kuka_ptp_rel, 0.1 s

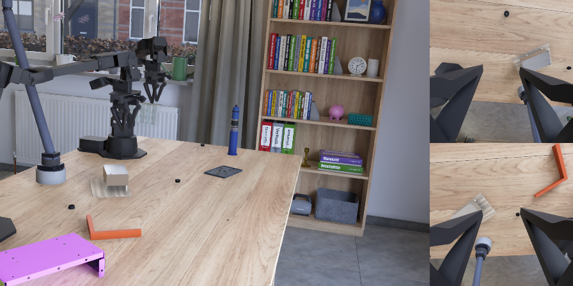R joints 52 16 62 0 102 51, 328 -130 1015, -1 -1 -100, 1 -100 1, 54. L joints 48 5 70 2 107 51, 298 191 1058, -5 0 -100, 4 -100 0, 52. Camera 897 -1465 1298, -21 95 -22, 97 23 7

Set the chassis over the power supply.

R: PTP_REL {A1 -1.49, A2 -1.14, A3 1.77, A4 0.33, A5 -0.50, A6 -0.05}
R: GRIP(41.3)
L: PTP_REL {A1 0.17, A2 0.88, A3 0.01, A4 1.64, A5 -0.85, A6 -1.41}
L: GRIP(41.9)
